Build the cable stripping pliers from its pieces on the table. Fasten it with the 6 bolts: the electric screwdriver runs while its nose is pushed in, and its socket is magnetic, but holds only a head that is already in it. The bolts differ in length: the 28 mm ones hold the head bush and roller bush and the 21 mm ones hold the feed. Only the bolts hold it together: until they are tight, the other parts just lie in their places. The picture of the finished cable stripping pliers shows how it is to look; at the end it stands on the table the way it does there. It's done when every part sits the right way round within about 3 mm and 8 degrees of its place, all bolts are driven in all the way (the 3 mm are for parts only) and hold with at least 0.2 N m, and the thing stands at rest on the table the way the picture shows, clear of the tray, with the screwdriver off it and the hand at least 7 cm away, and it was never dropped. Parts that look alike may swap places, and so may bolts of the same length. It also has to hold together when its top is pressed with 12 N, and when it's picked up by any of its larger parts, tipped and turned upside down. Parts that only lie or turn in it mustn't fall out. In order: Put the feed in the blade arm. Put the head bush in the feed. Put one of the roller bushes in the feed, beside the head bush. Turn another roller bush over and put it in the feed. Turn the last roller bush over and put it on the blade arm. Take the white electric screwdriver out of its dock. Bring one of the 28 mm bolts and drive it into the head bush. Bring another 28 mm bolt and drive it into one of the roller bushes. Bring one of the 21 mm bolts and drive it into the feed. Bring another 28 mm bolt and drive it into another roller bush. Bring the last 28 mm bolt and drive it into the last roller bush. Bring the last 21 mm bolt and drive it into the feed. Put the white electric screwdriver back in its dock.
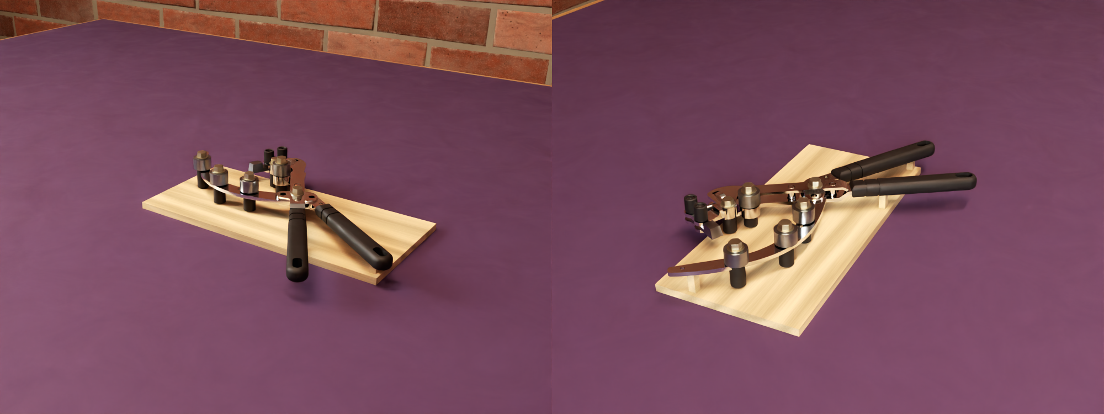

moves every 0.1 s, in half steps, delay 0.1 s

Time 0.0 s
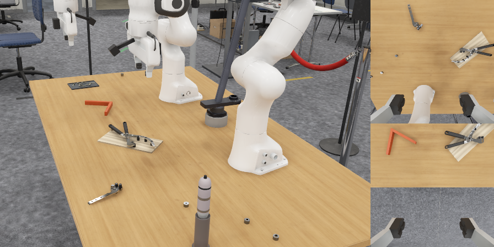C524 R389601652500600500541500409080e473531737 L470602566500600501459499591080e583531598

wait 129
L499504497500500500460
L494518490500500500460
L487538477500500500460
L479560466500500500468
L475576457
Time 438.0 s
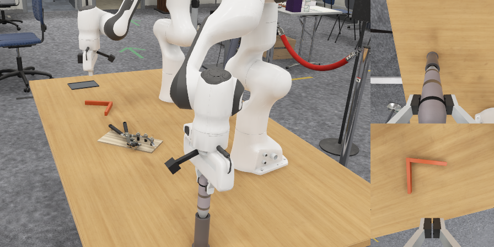C524 R399648698500600500507500400002e479528749 L517647471497600499458500591032e550532566

L500504500
hold
L500500500500500500522
L500500500
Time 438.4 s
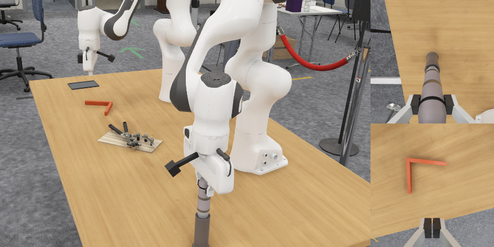C524 R399648698500600500507500400002e479528749 L517648471497600499458500591032e550532565

hold
hold
hold
hold
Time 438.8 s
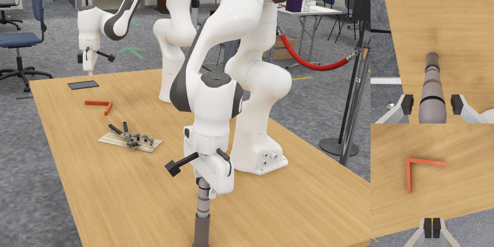C524 R399648698500600500507500400002e479528749 L517648470497600499458500591054e550532565

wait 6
L500498500
L500486500
L502470501
L503448499
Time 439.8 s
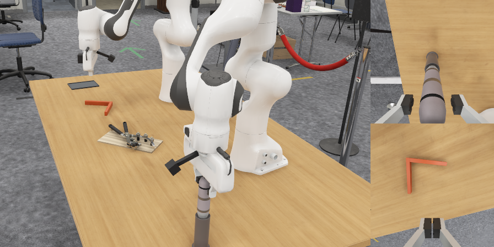C524 R399648698500600500507500400002e479528749 L517646471497600499458500591054e550532565

L503436499
L500430500
L502436501
L502448501
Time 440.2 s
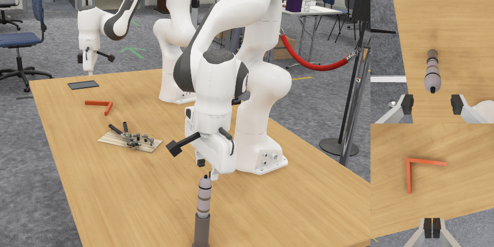C524 R399648698500600500507500400002e479528749 L517633471497600498458500591054e556530571

L502464501
L500482500
hold
hold
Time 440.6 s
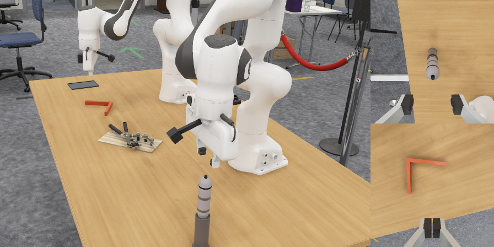C524 R399648698500600500507500400002e479528749 L517626471497600498458500591054e560529574

hold
hold
R500498500500500500538
hold
hold
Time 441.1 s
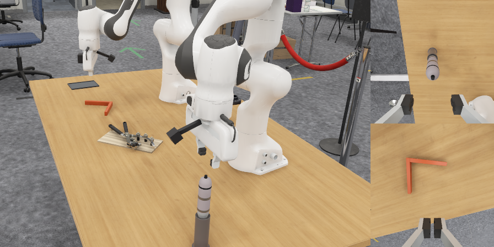C524 R399648698500600500507500400012e479528749 L517627471497600499458500591054e560529573

hold
hold
hold
hold
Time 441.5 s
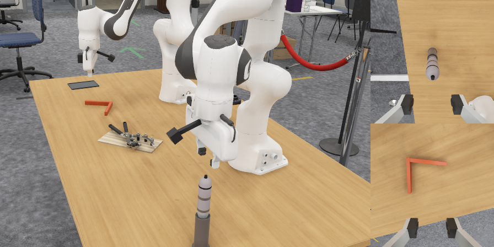C524 R399648698500600500507500400040e479528750 L517627471497600499458500591054e560529573

hold
hold
hold
hold
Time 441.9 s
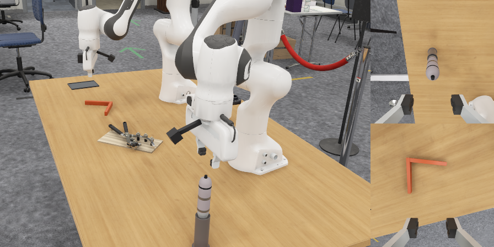C524 R399648698500600500507500400040e479528750 L517627471497600499458500591054e560529573

hold
hold
hold
hold
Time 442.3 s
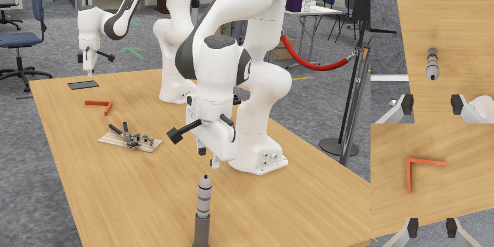C524 R399648698500600500507500400040e479528750 L517627471497600499458500591054e560529573

done
